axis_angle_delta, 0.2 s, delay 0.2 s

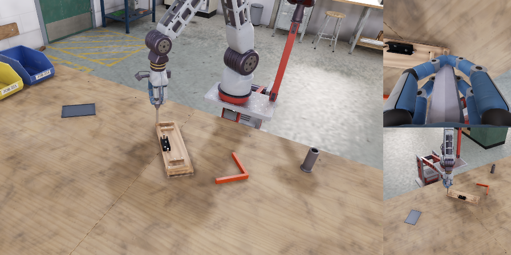R 692 -230 149, -2 -1 -100, -64 -76 2, 0, tips 20 -5 142, 18 4 146, -18 2 145, -18 -7 146. Base. Camera 1562 265 764, -75 -28 -59, -42 91 9

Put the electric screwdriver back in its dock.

position: 0.6 -0.2 0.1; rotation: 0.48 0.88 0.00 3.3; thumb: -0.2 1.8 -1.1; index: 0.0 -3.6 -2.7; middle: 0.0 -3.6 -2.8; ring: 0.0 3.9 -2.8
base: 0.0 0.0 0.0
